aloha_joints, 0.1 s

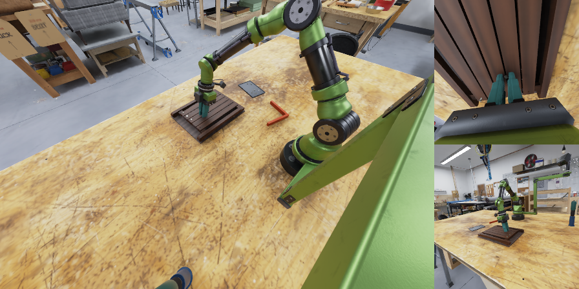R joints 8 41 26 92 -21 55 -88, 460 134 47, 0 21 -98, -100 0 0, 12. Camera 32 450 536, 41 -40 -82, -69 -72 0
[0.132, 0.720, 0.451, 1.608, -0.370, 0.963, -1.540, 0.13]

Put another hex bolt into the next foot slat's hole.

[0.132, 0.719, 0.451, 1.608, -0.370, 0.964, -1.540, 0.22]
